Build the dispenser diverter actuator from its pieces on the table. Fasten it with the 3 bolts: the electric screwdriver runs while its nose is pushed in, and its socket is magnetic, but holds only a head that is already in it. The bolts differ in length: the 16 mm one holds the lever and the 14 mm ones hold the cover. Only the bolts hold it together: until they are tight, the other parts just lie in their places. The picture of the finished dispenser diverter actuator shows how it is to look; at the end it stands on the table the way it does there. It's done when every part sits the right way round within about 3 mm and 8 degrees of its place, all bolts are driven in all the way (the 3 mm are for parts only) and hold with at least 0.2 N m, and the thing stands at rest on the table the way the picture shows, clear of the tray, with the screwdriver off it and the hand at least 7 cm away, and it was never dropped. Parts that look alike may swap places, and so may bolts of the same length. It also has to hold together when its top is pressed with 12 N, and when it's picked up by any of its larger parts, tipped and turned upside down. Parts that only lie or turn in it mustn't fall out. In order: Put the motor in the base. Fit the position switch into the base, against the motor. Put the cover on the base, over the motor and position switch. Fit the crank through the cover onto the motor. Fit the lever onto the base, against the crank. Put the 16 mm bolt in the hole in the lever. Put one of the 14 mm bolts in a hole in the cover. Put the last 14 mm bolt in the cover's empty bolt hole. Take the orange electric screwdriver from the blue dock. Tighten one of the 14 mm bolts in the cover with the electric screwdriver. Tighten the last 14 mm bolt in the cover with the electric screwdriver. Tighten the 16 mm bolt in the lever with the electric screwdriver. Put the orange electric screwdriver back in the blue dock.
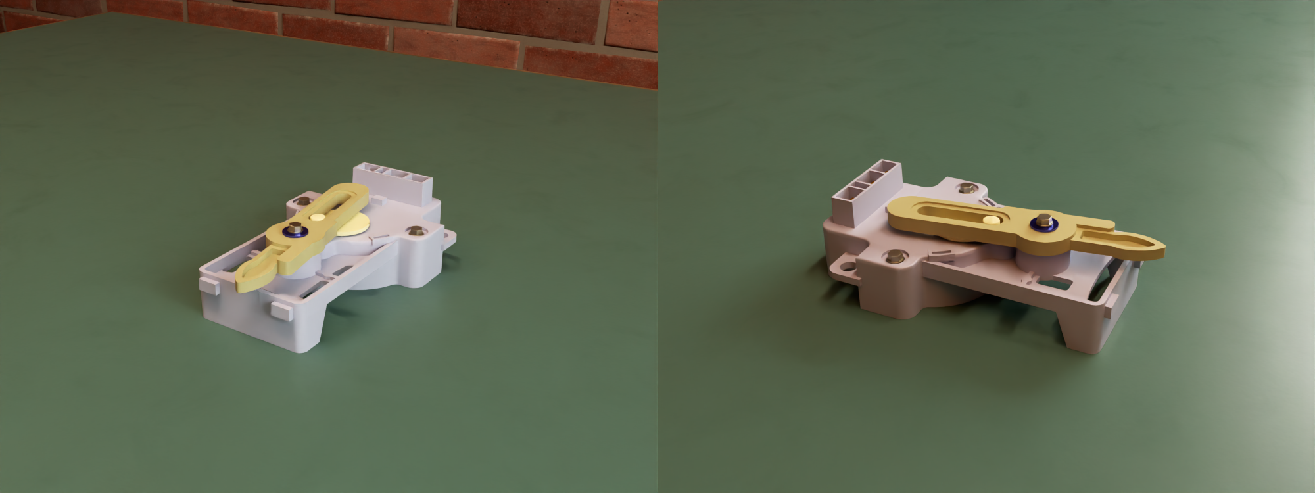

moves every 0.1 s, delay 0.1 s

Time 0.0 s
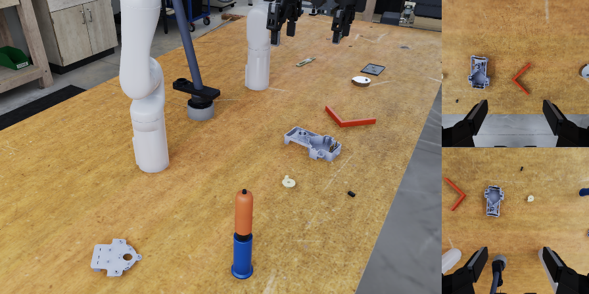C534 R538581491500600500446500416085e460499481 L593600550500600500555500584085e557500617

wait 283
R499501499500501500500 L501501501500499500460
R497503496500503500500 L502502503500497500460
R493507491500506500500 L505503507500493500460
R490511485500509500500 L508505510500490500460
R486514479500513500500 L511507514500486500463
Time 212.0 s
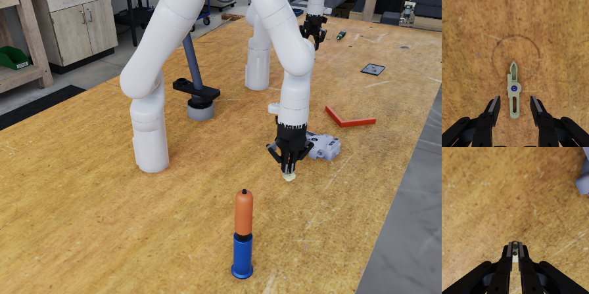C534 R544660462501600500598499520008e502515471 L603656693500600500570500428050e585513650

R507470518500496501500
R513474526500494501500
R517478531500492501500
R520482536500491500500
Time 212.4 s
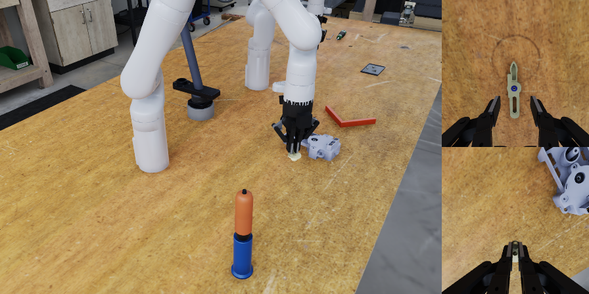C534 R548648470500600500596500526008e495510475 L603656693500600500570500428050e585513650

R520486539500491500500
R520491541500490500500
R520495542500490500500
R520498543500490500500
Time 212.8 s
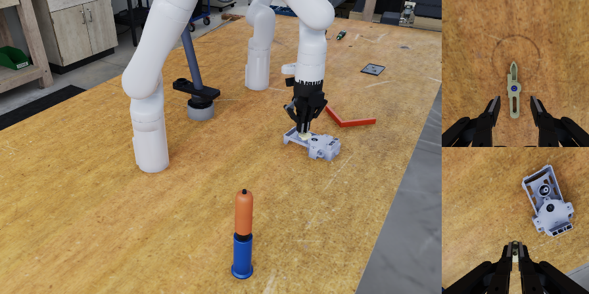C534 R557642486500600500592500540008e496511482 L603656693500600500570500428050e585513650

R521500541500490500500
R519507537500490500500
R518514533500492500500
R513523526500494500500
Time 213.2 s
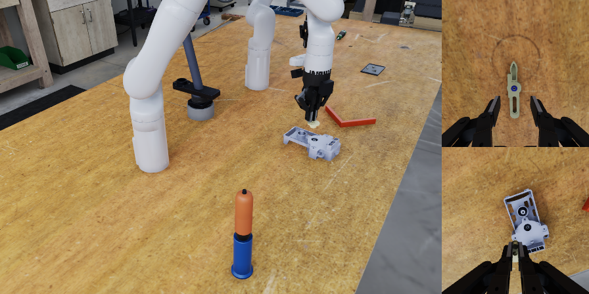C534 R566644503500600499585500553008e504515489 L603656693500600500570500428050e585513649

R508526518501496499500
R504525509501498499500
R502520504
R501514501
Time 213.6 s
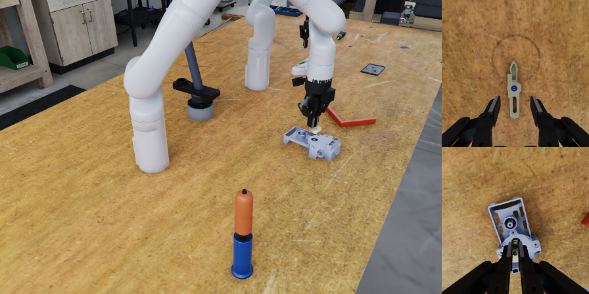C534 R569654510500600500582500557008e512521493 L603656693500600500570500428050e585513650

R501508500
R501504500
hold
hold
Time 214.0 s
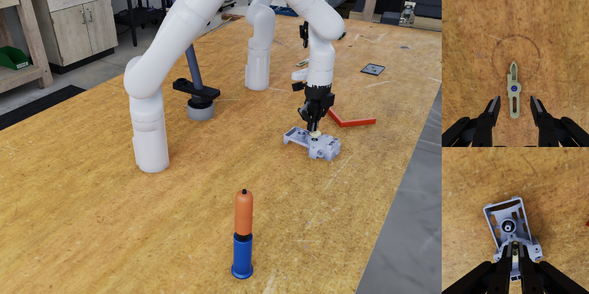C534 R570657510501600500582499557008e514523493 L603656693500600500570500428050e585513650

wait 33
R500500500500499500500
R500501499500498500500
R500503499500498500500
R500504499499498501500
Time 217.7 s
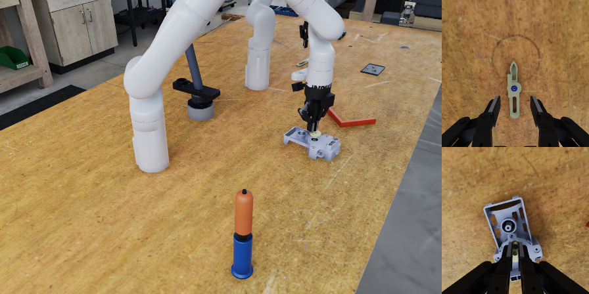C534 R570657510501600500582499558008e514523493 L603656693500600500570500428050e585513650

R500503500499498500500
R500502501500498500500
R500502500
R500503500
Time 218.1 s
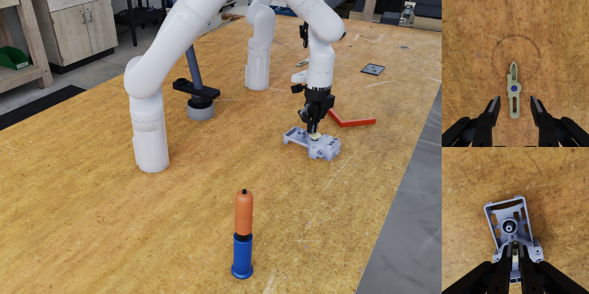C534 R569659510500600499580500560008e515524493 L603656693500600500570500428050e585513650

R500503500
R500503500
R500502500
hold
hold
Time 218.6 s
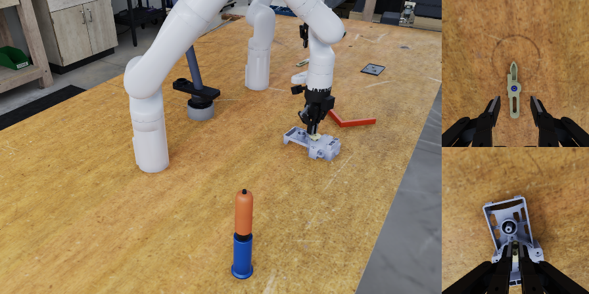C534 R570660510500600500580500560008e516524493 L603656693500600500570500428050e585513650

R500502499
R501502500
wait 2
R500499500
hold
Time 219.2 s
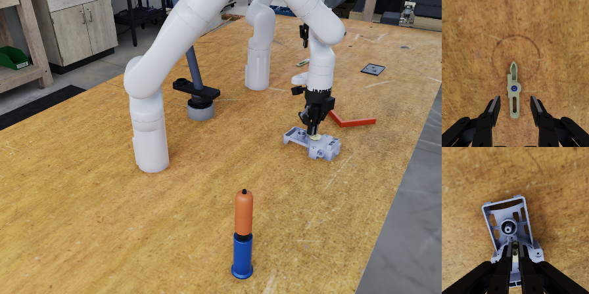C534 R570660510500600500580500560008e516525493 L603656693500600500570500428050e585513650

R500501499
R500502499
R499502499
R499501499500498500500
R500501498500497500500
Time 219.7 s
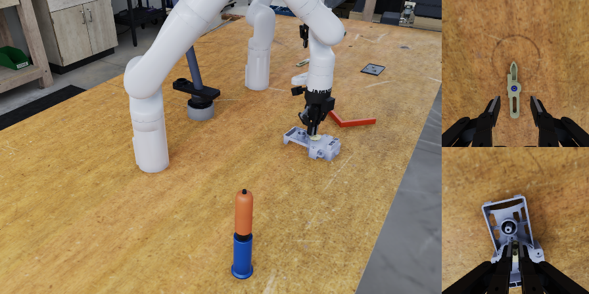C534 R570661509500600500580500560008e516525493 L603656693500600500570500428050e585513650

R501501499
R501501500
R501500501499502500500
R500500501499504500500
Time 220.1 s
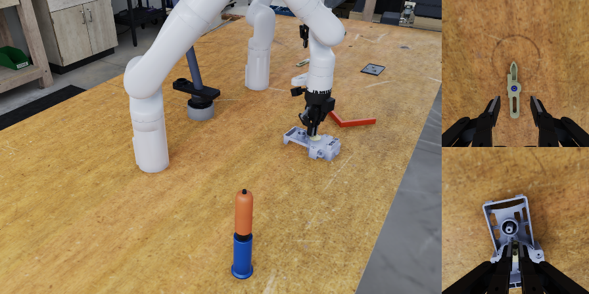C534 R570661509500600500578500562008e517525493 L603656693500600500570500428050e585513650

R500499500500504500500
R500499499500503500500
R501500499500501500500
R501500500500498500500
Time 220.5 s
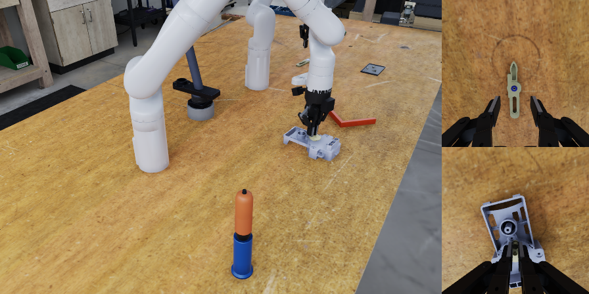C534 R570661509500600499581500558008e516525494 L603656693500600500570500428050e585513650

R500500500500496500500
R499500501500496499500
R498500500500497499500
hold
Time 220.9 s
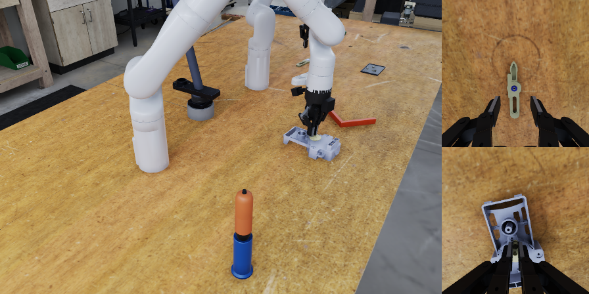C534 R570661509500600499579500562008e516525493 L603656693500600500570500428050e585513650

R500500499500501500500
R501501500500503501500
hold
R500501500500501500500
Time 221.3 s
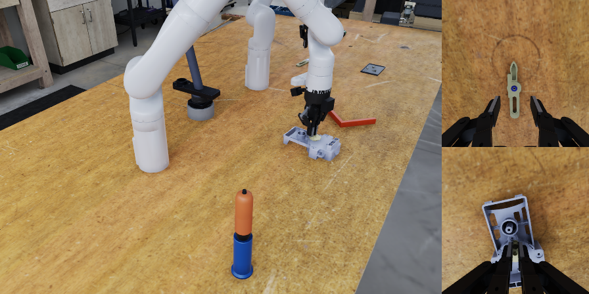C534 R570661509500600499579500561008e516525493 L603656693500600500570500428050e585513650

hold
hold
hold
hold
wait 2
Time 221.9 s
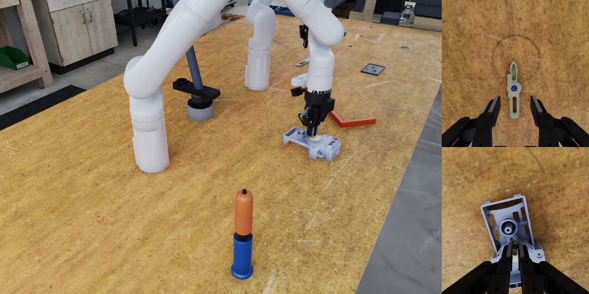C534 R570661509500600499580500560008e517525493 L603656693500600500570500428050e585513650

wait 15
R500501500
R500502500
hold
R500503499
hold
R499504499
hold
R500505499
hold
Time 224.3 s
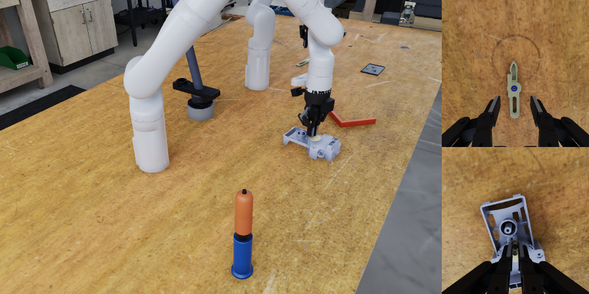C534 R570661509501600499580500560008e516525494 L603656693500600500570500428050e585513650

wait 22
R500503499
R500500499
R499499499500499500500
hold
R500500500
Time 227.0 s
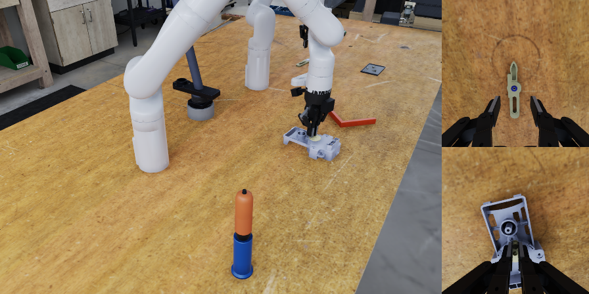C534 R570661509501600500579500561008e517525493 L603656693500600500570500428050e585513650

R500502500
hold
R499502500
R499502500
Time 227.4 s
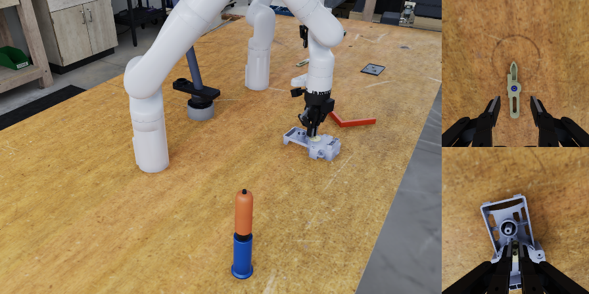C534 R570662509500600499579500561008e517525493 L603656693500600500570500428050e585513650

R500502500
R500502500
R500502500
hold
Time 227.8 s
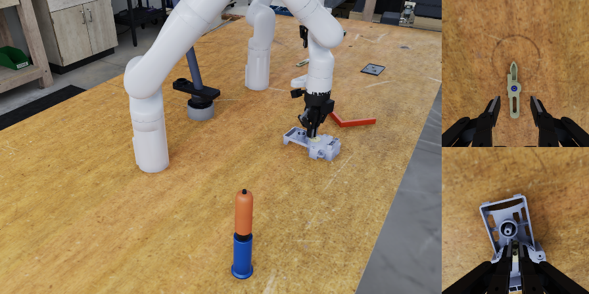C534 R570662509501600499579500561008e517526494 L603656693500600500570500428050e585513650

hold
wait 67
R500501500500500501514
R500501500500500501505 L500502500
L499505500
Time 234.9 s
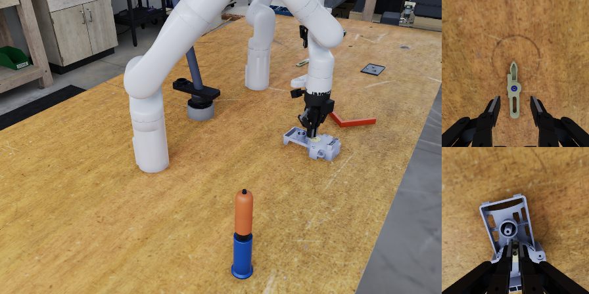C534 R570662509500600499579500561008e517526494 L603656693500600500570500428050e585513650

R499500500 L498511499
R500498500 L498515499500499500500
R500494500 L498519498
R502489500 L498521498500499500500
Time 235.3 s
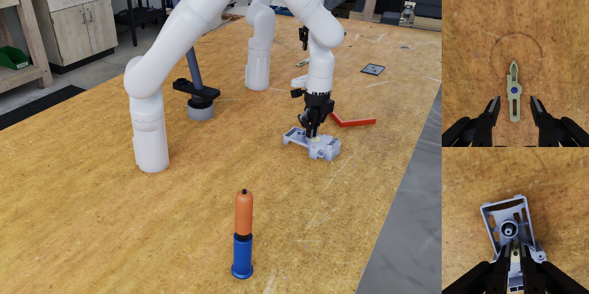C534 R569662509499600499579501561014e517526494 L603660692500600500570500429050e587515652

R502482500e492492494 L498521498
R502479500 L498518500500499500500
R502477500 L499512501
R500481501 L500508500
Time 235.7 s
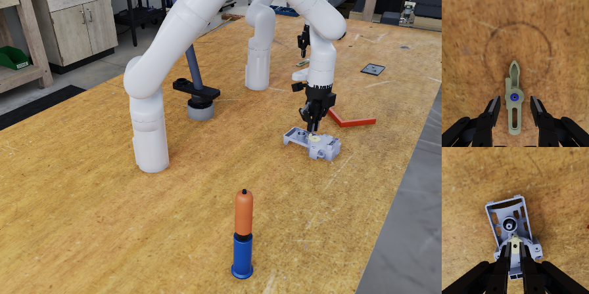C534 R570655509500600499579500561014e514523492 L602669692500600500571500430050e591519657

R499485501 L500505501
R499489501 L501503500
L501501500
hold
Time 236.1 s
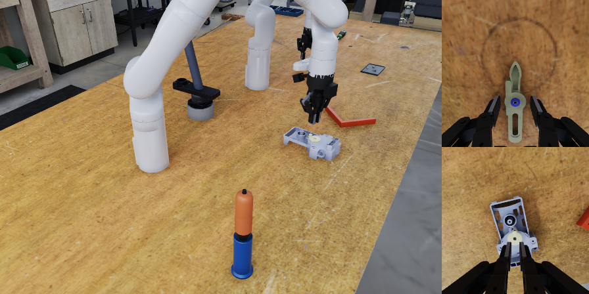C534 R570649509500600499579500561014e511520492 L602672692500600500571500430050e592521659

R500500500 L500500500500500500460
L500500500500500500460
L500500500500500500460
L499501501500500500467
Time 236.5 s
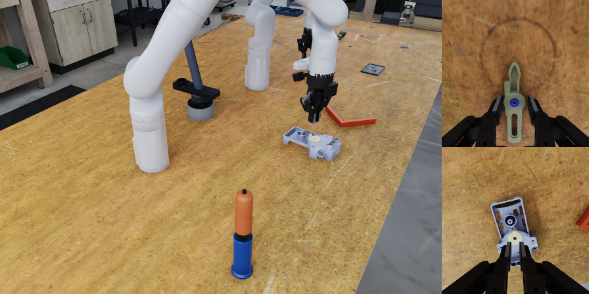C534 R570649509500600499579501561014e511520492 L602671692500600500571500430033e592521659

hold
hold
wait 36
R500500499
R498499494 L499499500
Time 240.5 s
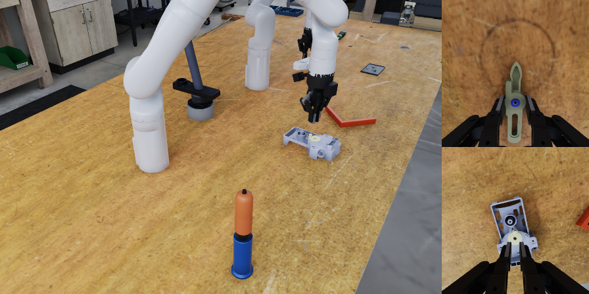C534 R570649509500600499579501561014e511520492 L602671692500600500571500430033e592521659

R495497488 L499496500
R491494481 L500490500
R488491475 L501483500
R484489467 L501476500
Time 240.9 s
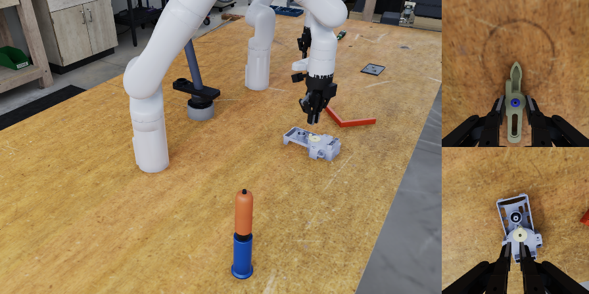C534 R568647505500600499579501561014e508518489 L602670692500600500571500430034e591519658

R481487461 L500471499
R478488459 L501468496500502501500
R476488459 L501469492500506501500
R477487460500500500500 L503473486500510501500
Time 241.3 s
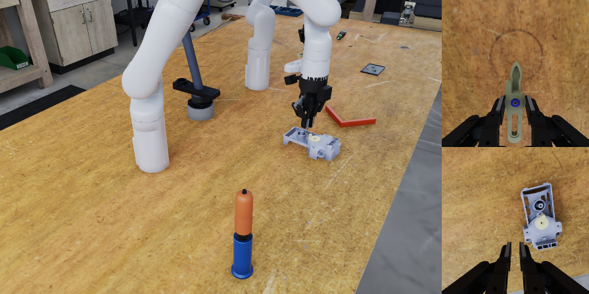C534 R559642490500600499579500561014e499512482 L602658691500600500570500429034e585513650

R479486460 L504478480500513500500
R480487458 L505482474500517500500
R480488456 L505483472500519500500
R481488458 L505483472500519501500
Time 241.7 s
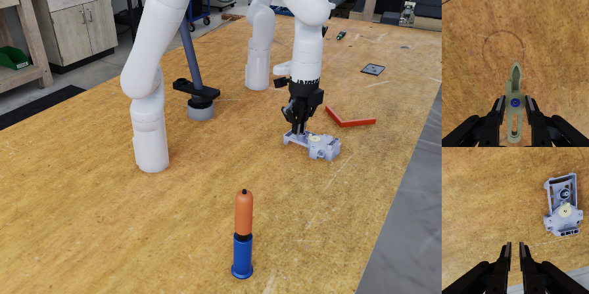C534 R550637473500600500579500561014e488507475 L604648683500600500556500417034e576507641

R481488460 L504483473499519501500
R480488460 L504485472499519501500
R480488460 L504486471500519500500
R482489464 L505487470500519500500
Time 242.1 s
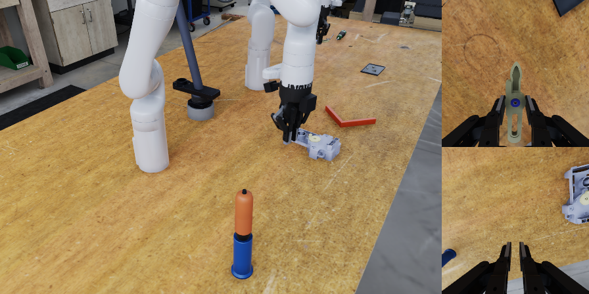C534 R541632455500600500579500561014e480505471 L605641672500600500530500405033e567503634

R485490469 L505487469499519500500
R489493479 L505486470499519500500
R493496487 L505485470500519500500
L507485471500518500500
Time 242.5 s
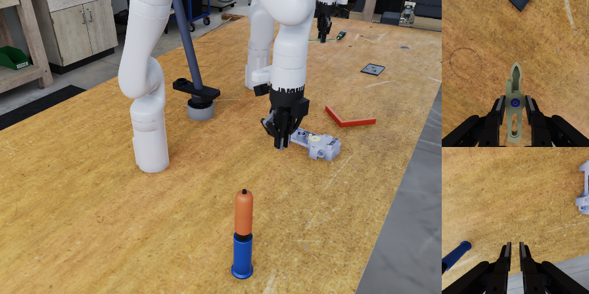C534 R534627442500600500579500561014e474503468 L607635659500600500502500400033e558500630

R499500498 L507485471500519501500
L507484471499519500500
L505483470499519500500
L504484471500519500500
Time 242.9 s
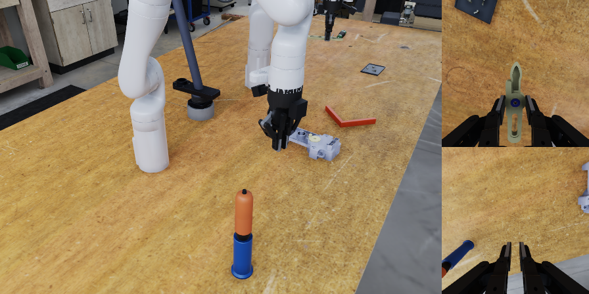C534 R533627441500600500579500561014e474503468 L609628646500600500475500403033e551499627

L503486472500519500500
L502489472500519500500
L501490471499519500500
L499494471499519501500
